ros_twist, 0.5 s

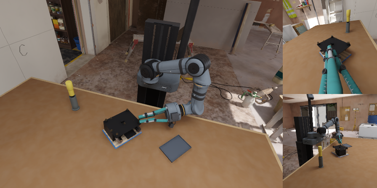R 480 30 115, 42 -89 -18, -74 -45 50, 15. Base. Camera 998 124 704, -76 -16 -63, -26 96 8

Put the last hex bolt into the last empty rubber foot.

twist: {linear: {x: 0.000, y: 0.000, z: -0.009}, angular: {x: 0.00, y: 0.00, z: 0.00}}
gripper: {position: 0.010}
cmd_vel: {linear: {x: 0.000, y: 0.000}, angular: {z: 0.000}}
